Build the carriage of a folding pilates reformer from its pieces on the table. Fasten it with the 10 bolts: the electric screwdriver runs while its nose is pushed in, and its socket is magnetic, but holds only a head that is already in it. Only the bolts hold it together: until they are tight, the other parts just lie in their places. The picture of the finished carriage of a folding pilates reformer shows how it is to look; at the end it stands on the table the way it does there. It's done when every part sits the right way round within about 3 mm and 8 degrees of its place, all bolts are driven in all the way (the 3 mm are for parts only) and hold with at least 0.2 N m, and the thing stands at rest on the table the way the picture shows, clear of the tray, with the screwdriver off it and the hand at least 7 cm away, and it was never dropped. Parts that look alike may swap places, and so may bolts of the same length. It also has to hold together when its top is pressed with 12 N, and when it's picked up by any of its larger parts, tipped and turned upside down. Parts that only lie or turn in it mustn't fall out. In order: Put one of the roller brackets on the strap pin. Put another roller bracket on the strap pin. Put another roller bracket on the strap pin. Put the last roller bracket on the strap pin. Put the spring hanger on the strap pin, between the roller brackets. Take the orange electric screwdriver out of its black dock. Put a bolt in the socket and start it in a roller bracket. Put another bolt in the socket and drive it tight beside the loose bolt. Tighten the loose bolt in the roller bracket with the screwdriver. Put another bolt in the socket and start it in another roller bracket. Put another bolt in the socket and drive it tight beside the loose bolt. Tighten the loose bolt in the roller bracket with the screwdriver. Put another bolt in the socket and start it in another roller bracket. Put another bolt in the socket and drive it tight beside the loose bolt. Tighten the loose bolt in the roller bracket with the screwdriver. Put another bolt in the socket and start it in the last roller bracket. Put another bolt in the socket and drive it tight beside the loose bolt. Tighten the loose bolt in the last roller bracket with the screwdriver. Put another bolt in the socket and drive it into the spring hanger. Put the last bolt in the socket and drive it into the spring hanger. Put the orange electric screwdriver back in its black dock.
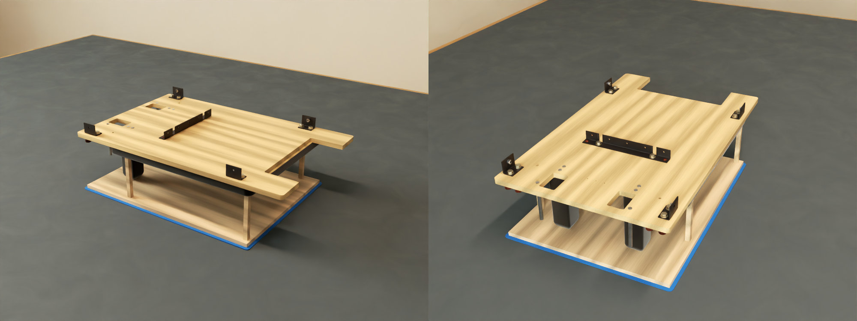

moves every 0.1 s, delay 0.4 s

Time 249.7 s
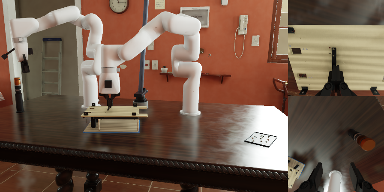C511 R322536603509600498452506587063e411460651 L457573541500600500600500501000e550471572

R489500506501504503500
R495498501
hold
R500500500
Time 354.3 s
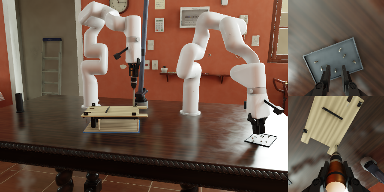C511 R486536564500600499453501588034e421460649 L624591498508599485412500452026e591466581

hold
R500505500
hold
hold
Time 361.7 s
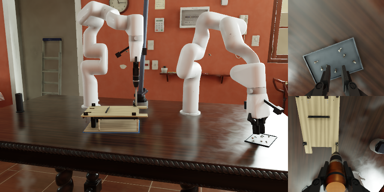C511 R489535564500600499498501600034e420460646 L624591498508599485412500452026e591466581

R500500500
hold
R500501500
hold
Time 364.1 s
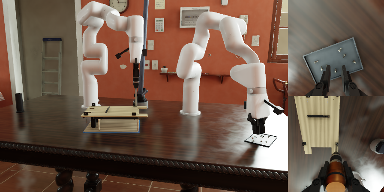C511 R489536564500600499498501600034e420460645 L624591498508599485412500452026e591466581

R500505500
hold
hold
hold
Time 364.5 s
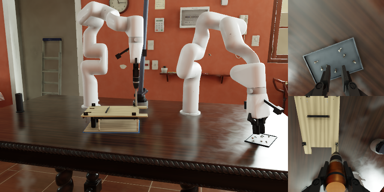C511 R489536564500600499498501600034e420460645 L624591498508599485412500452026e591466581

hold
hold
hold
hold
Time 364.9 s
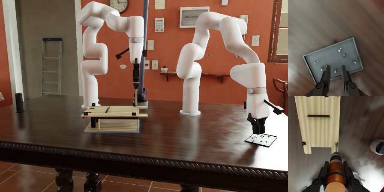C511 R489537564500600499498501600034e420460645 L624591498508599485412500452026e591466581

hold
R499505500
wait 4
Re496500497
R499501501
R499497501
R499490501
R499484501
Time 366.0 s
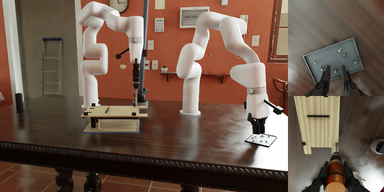C511 R489537564500600500498500600034e420460645 L624591498508599485412500452026e591466581

R502481501
R504489501
R504497501
R504498500
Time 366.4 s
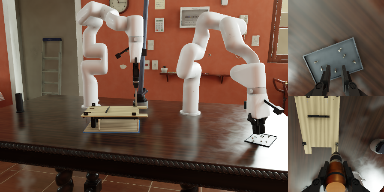C511 R489535565500600499498501600034e419460646 L624591498508599485412500452026e591466581

R503499500
hold
hold
hold
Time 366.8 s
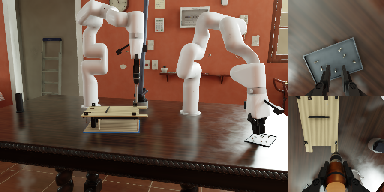C511 R490531565500600499498501600034e419460645 L624591498508599485412500452026e591466581

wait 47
L500500500500500500484
L500503499
L500506499500499500500
L500508500
L500508499
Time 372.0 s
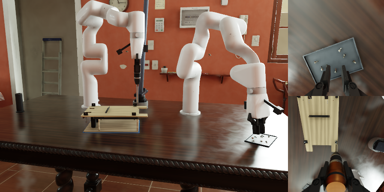C511 R490531565500600499498501600034e419460645 L624591498508599485412500452026e591466581

L500506500
hold
hold
hold
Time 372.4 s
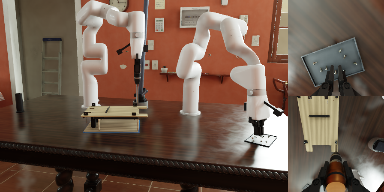C511 R490531565500600499498501600034e419460645 L624593497508599485413500451010e592467579

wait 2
L501502500
L502503500
L501505500
L501504499
L500504500
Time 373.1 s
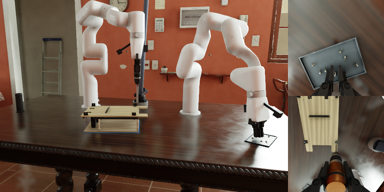C511 R490531565500600499498501600034e419460645 L624594497508599485413500451010e593468579

L500503501
L500500500
hold
hold
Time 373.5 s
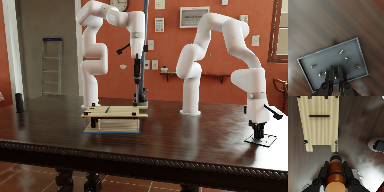C511 R490531565500600499498501600034e419460645 L624596497508599485413500451010e594469578

L500500500
hold
hold
hold
L500500501
L499500501500500500490
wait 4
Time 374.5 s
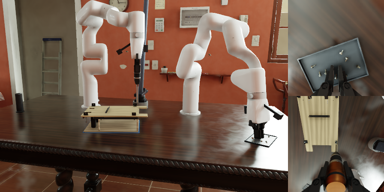C511 R490531565500600499498501600034e419460645 L624596497508599485413500451010e594468578

hold
hold
hold
hold
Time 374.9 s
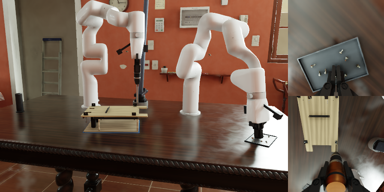C511 R490531565500600499498501600034e419460645 L624596497508599485413500451002e594468578

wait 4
R500498500 L500498500
R502493498500499500500 L500491500
R505488495500497500500 L499482501
R510488489500493500500 L494476503501499502500
R515493482500489500500 L485476508504498505500
R523497474500485500500 L475483512506497508500
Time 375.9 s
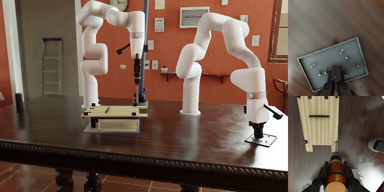C511 R491530565500600499498501600034e419460644 L624595498508599485413500451002e593468579

R530498469500481500500 L466490517508496511500
R533497467500479501500 L457496522510495514500
R533495466500479500500 L451495524512494516500
R530495470500482500500 L448495524513494516500
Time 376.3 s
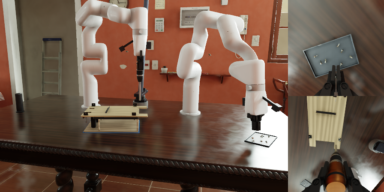C511 R497527558500600499483501599034e420461632 L619586500503599489414497449002e586464585

R526496473500484500500 L448495523513494516500
R521496478499487500500 L448494523513494515500
R516496481499490500500 L449494524514494516500
R511497487499493499500 L450494523514494515500
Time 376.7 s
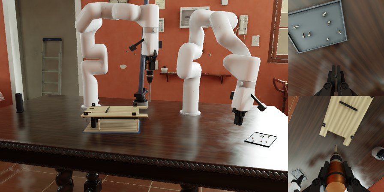C511 R509525544499600500455499589034e426470609 L600584510483598504420489441002e580462589

R507499491500495499500 L450494524515494515500
R504499496 L449494523515495515500
L449495522515495515500
L449495523515495515500
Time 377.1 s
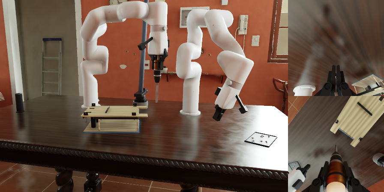C511 R516525536499600499442500581034e434478600 L579581520463591520429486431002e577461590

L451493523515495514500
L453493522516496513500
L452494521516496513500
L455495519514497512500e511505487
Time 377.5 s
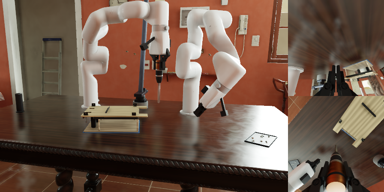C511 R517525535500600500440500580034e435479599 L558579530444576534436488424002e577462588

R500499500 L461496516512497510500
L468497513511497508500
L476498510508498506500
L483498508506499505500
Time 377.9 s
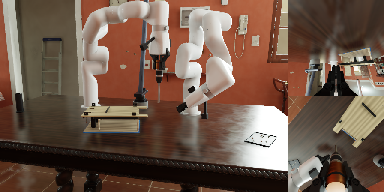C511 R517525535500600500440500580034e435479599 L539576539431557545442495419002e579463584

L489498505503499503500
L495498502
hold
L501500499500500500500
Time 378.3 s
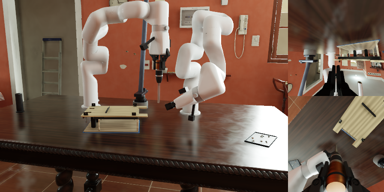C511 R517525535500600500440500580034e435479599 L528575544425544550444500417002e582465580

hold
hold
L500500500
hold
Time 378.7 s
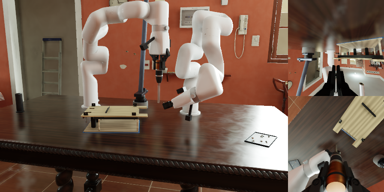C511 R517525535500600500440500580034e435479599 L527575545425543550445500417002e582465580

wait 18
R502499503500499500500
R507497510500496500500
R513495518500492500500
R517494525500490500500
R515496525499490501500
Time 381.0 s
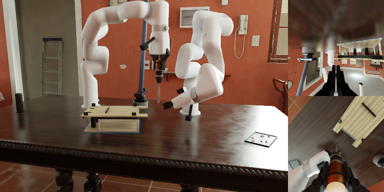C511 R517525535500600500440500580034e435479599 L527575544425543550445500417002e582465580

R513499524500490500500
R510501519500491500500
R503506508
R500507502
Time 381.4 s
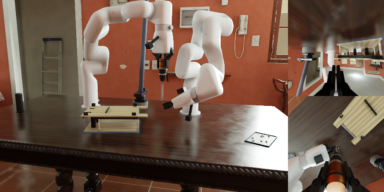C511 R523523544499600499430500572034e436478602 L527575544425543550445500417002e582465580

hold
R499500499
hold
hold
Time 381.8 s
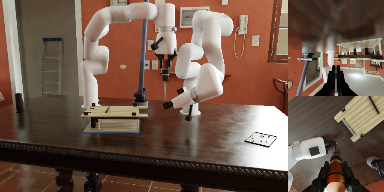C511 R525525549499600499425500566034e436477603 L527575544425543550445500417002e582465580

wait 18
R499501499
R497503498
hold
R498500499 L500499500
hold
